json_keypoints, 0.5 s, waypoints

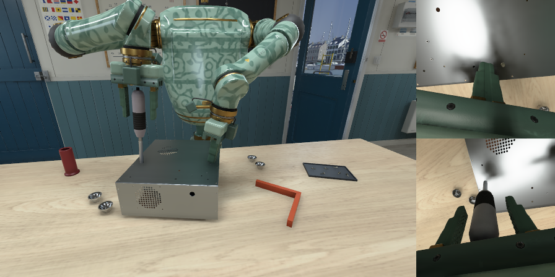R 468 -226 251, -5 -9 -99, 20 97 -10, 60. L 489 -40 119, -11 -19 -98, -87 49 0, 0. Base. Camera 981 -118 364, -93 12 -35, 14 99 -1
{"right": {"points": [473.4, -214.5, 370.8, 459.8, -264.8, 255.5, 476.1, -186.9, 247.4]}, "left": {"points": [502.0, -17.7, 236.6, 480.4, -35.4, 119.4, 497.8, -45.2, 119.4]}, "base": [0.0, 0.0, 0.000]}

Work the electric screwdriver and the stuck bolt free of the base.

{"right": {"points": [473.8, -215.0, 370.2, 460.4, -265.3, 254.9, 476.3, -187.3, 246.8]}, "left": {"points": [501.3, -17.6, 232.9, 479.7, -34.9, 115.7, 497.2, -45.0, 115.7]}}
